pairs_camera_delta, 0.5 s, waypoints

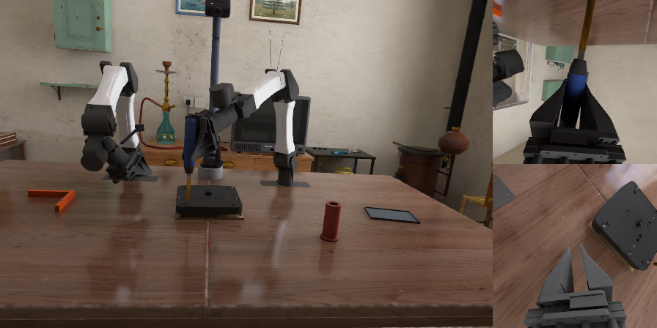R -317 26 1102, 49 68 55, 84 -21 -50, 18. L -154 -17 929, -58 50 -64, 79 17 -59, 30. Camera 386, 7 -97 -23

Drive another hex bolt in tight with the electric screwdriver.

R: position x=+0 y=+0 z=+0 rotation rx=-0.2 ry=+0.0 rz=+0.2 | L: position x=-1 y=+5 z=+4 grip=-10
